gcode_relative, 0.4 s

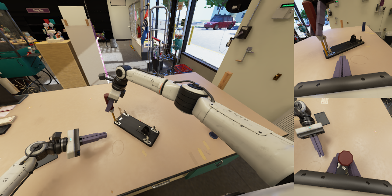R 614 99 152, 11 48 -87, 97 -24 -1, 30. L 499 140 54, 27 -89 -36, -96 -29 2, 2. Base. Head -14 40. Camera 152 -21 572, 75 -19 -64, -25 -97 0

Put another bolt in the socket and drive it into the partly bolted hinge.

T1 G91 G1 X0.0 Y0.0 Z0.0 A0.0 B0.0 C0.0 S0.1
T2 G91 G1 X7.5 Y-43.0 Z1.7 A-8.0 B-3.4 C-0.3 S0.4
